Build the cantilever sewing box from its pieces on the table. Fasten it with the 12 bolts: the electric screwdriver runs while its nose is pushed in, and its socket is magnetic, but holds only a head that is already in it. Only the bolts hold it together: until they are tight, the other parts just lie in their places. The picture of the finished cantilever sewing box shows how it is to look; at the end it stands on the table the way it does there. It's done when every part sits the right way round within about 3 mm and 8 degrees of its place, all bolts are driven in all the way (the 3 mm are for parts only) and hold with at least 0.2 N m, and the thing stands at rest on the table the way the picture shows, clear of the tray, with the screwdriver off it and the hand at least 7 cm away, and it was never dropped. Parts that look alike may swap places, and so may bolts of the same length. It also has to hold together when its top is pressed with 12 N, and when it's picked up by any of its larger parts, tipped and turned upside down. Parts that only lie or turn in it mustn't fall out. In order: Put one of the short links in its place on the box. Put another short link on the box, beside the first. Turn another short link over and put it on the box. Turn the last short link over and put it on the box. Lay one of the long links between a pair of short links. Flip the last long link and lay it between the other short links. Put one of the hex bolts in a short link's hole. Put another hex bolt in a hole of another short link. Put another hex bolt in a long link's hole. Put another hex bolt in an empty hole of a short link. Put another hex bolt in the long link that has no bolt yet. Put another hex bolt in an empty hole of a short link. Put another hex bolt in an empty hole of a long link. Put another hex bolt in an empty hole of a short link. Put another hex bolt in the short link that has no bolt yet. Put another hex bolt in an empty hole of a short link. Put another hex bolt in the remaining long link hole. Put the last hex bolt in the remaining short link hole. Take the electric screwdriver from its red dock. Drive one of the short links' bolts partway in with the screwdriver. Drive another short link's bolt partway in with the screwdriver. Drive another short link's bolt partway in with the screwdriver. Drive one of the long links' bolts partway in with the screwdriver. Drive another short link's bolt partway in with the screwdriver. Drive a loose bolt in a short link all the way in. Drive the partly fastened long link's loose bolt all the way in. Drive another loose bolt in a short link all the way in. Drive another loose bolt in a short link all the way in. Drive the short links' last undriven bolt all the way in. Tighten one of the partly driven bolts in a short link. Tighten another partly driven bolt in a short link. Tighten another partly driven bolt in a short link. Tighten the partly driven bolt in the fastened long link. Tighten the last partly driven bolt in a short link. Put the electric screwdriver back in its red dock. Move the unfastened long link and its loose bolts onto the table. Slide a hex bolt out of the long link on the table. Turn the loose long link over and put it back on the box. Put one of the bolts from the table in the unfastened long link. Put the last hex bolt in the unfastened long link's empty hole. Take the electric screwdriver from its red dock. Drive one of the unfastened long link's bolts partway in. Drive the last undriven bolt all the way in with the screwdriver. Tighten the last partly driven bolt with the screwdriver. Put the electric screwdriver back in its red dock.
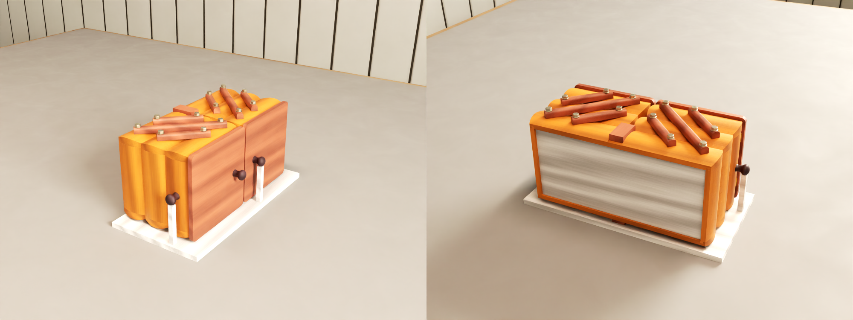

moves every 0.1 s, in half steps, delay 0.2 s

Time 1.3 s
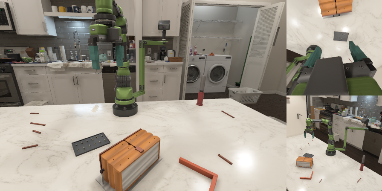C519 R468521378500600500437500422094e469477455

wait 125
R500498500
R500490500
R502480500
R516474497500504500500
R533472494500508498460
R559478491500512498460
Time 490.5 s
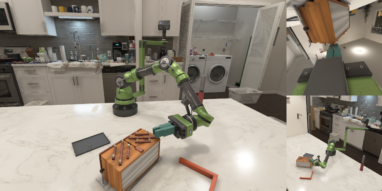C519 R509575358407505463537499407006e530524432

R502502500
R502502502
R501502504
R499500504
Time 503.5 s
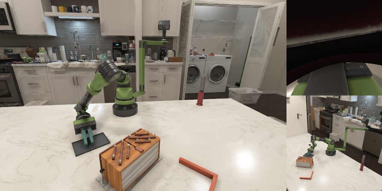C519 R441603377544539419588500548014e464527395

hold
hold
hold
hold
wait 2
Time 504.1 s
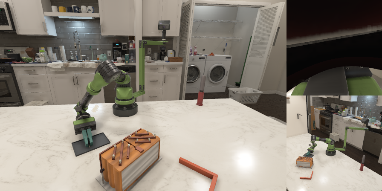C519 R441603377544539419588500548006e464527396

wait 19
R500492500
R502480500502498500500
R504466499511496506500
R506458497523494514500
R512448490534492520500
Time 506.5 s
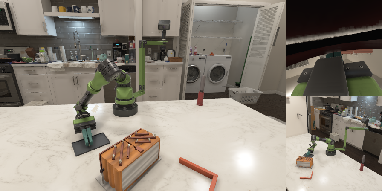C519 R441601377545539420587500549006e465525396

R519442480544490526500e651518525
R527442473546490530500
R535448467547488532500
R538456464547488532500
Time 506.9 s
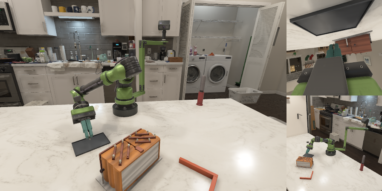C519 R444590375542564436584500554006e491524400

R542460462547488534500e568546526
R547462457545486536500
R550466454543486537500
R556468449539484535500
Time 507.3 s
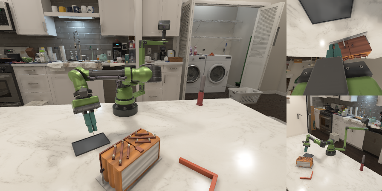C519 R452580367526591467579500561006e512533407

R561470444537482534500
R566474441532480533500e495504495
R568478437526480528500
R569484434518478521500
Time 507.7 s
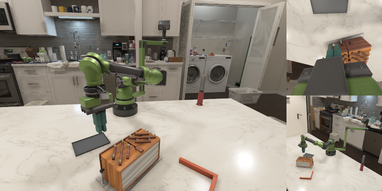C519 R466572355498600503569499572006e516537409

R569492434511476514500
R564506439506478509500
R552516450503480504500
R533522468500484498500
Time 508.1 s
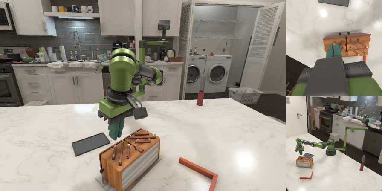C519 R479569342482597514558499581006e511536406

R515524483497490496500
R505518493498494498500
R502510500
R500506500
